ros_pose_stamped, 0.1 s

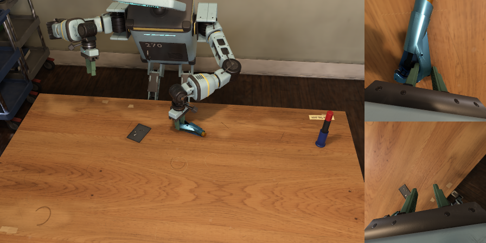R 466 -300 1032, 34 0 -94, -68 -70 -24, 40. L 560 150 794, 0 1 -100, 87 -50 0, 30. Base. Camera 1944 378 2157, -72 -11 -69, -12 99 -3
right_pose: {position: {x: 0.4663, y: -0.3002, z: 1.0322}, orientation: {x: -0.907, y: 0.384, z: -0.156, w: 0.069}}
right_gripper: {position: 0.0400}
left_pose: {position: {x: 0.5605, y: 0.1500, z: 0.7938}, orientation: {x: -0.865, y: -0.501, z: -0.003, w: 0.002}}
left_gripper: {position: 0.0305}
base: {forward: 0.0000, left: 0.0000, turn_left: 0.000}

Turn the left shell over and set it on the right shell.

right_pose: {position: {x: 0.4662, y: -0.3003, z: 1.0323}, orientation: {x: -0.907, y: 0.384, z: -0.157, w: 0.069}}
left_pose: {position: {x: 0.5604, y: 0.1500, z: 0.7914}, orientation: {x: -0.865, y: -0.502, z: -0.004, w: 0.002}}
left_gripper: {position: 0.0004}
